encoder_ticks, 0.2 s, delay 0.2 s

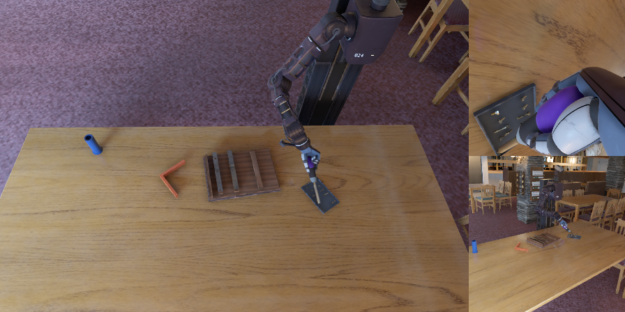R joints 14 41 -15 89 73 -61 -147, 525 -245 78, 86 11 -50, -40 74 -54, 22, tips 13 21 105, 20 55 105, 5 57 105, -8 36 47, -18 35 43. Torso joints 708. Base. Camera 1120 -623 1180, -52 4 -85, 4 100 2
2209,2510,1875,3066,2874,1357,375,22,13,21,105,20,55,105,5,57,105,-8,36,47,-18,35,43,708,0,0,2048

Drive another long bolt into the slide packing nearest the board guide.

2214,2499,1871,3045,2873,1368,357,8,12,37,100,19,48,102,5,48,101,-8,35,48,-18,34,43,708,0,0,2048
